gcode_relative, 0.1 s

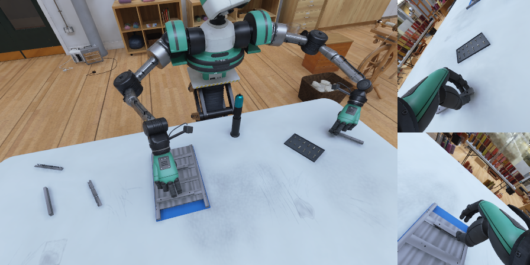R 647 -324 101, 4 2 -100, 100 4 4, 31, tips 15 24 124, 24 70 125, 6 70 125, -10 40 66, -21 39 60. L 499 470 22, 0 0 -100, -63 78 0, 10, tips 15 -34 125, 24 -59 126, 6 -59 125, -10 -43 56, -22 -42 51. Base. Camera 994 -287 694, -69 12 -71, 22 97 -5

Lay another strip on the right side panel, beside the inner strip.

T1 G91 G1 X1.0 Y15.2 Z3.9 A-1.0 B-2.8 C2.4 S30.8
T2 G91 G1 X0.2 Y-0.6 Z11.9 A0.0 B0.0 C0.0 S0.0
